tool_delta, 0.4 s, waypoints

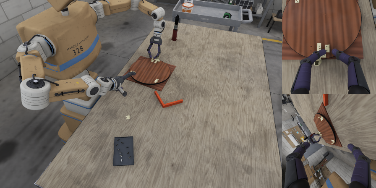R -74 688 775, 43 53 74, -63 76 -18, 107, tips 0 -62 146, 0 61 147. L 96 776 1160, -18 87 -46, -90 4 43, 15, tips 0 16 146, 0 -15 146. Base. Camera 824, 1 71 70, 100 -1 0

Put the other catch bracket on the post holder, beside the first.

R523517486477514566475t500510500i500482500 L509500470500500500501t500500500i500500500
